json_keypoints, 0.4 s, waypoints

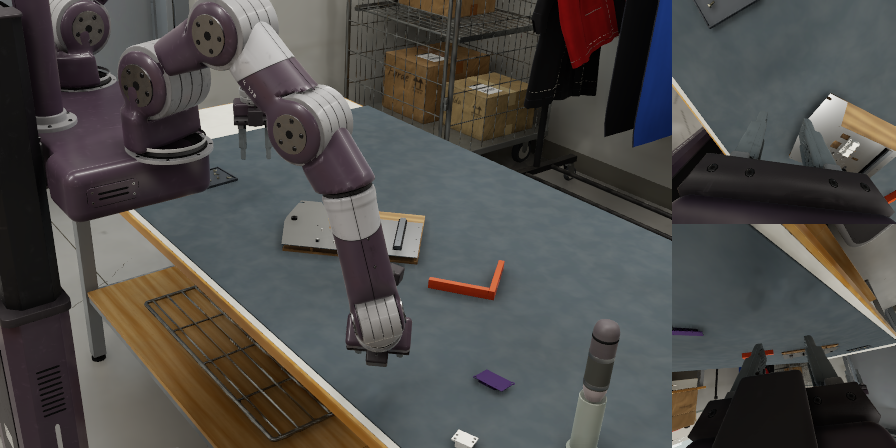R 293 -423 81, 48 52 -71, -74 68 0, 56. L 466 246 152, 0 0 -100, 86 -51 0, 46. Base. Camera -416 -1246 845, 53 72 -45, 81 -59 2
{"right": {"points": [235.8, -485.4, 166.2, 320.8, -448.9, 80.7, 265.0, -397.4, 81.0]}, "left": {"points": [466.0, 246.2, 272.0, 494.0, 229.0, 152.0, 437.1, 262.4, 152.0]}, "base": [0.0, 0.0, 0.000]}

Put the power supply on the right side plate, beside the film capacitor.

{"right": {"points": [236.1, -481.8, 167.6, 320.9, -445.5, 82.0, 265.1, -394.1, 82.1]}, "left": {"points": [465.9, 249.5, 271.2, 493.9, 232.1, 151.2, 437.1, 265.5, 151.2]}, "base": [0.0, -18.0, 0.000]}
